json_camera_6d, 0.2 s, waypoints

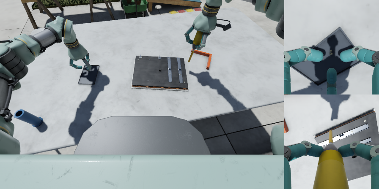R 270 -251 628, -1 53 85, -85 44 -28, 28, tips 0 -23 131, 19 10 132, -19 10 132. L -337 -164 740, 1 52 85, 18 -84 51, 33, tips 0 24 132, 21 -12 133, -21 -12 133. Base. Head 0 59. Camera 1342, 0 -52 -86
{"right": {"position": [0.270, -0.251, 0.628], "rotation": [0.528, 0.721, -0.449, -0.849, 0.445, -0.285], "gripper": 0.028, "thumb": [0.000, -0.023, 0.131], "index": [0.019, 0.010, 0.132], "middle": [-0.019, 0.010, 0.132]}, "left": {"position": [-0.337, -0.164, 0.740], "rotation": [-0.984, -0.149, 0.097, 0.178, -0.841, 0.510], "gripper": 0.033, "thumb": [0.000, 0.024, 0.132], "index": [0.021, -0.012, 0.133], "middle": [-0.021, -0.012, 0.133]}, "base": [0.000, 0.000, 0.000], "head": [0.001, 1.021]}

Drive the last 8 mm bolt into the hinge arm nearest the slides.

{"right": {"position": [0.270, -0.251, 0.626], "rotation": [0.528, 0.721, -0.449, -0.849, 0.445, -0.284], "gripper": 0.013, "thumb": [-0.001, -0.003, 0.118], "index": [-0.003, -0.002, 0.115], "middle": [0.005, -0.009, 0.107]}, "left": {"position": [-0.338, -0.164, 0.741], "rotation": [-0.889, 0.395, -0.232, -0.458, -0.760, 0.462], "gripper": 0.036, "thumb": [0.000, 0.026, 0.132], "index": [0.023, -0.013, 0.133], "middle": [-0.023, -0.013, 0.133]}, "base": [0.000, 0.000, 0.000], "head": [0.002, 1.021]}
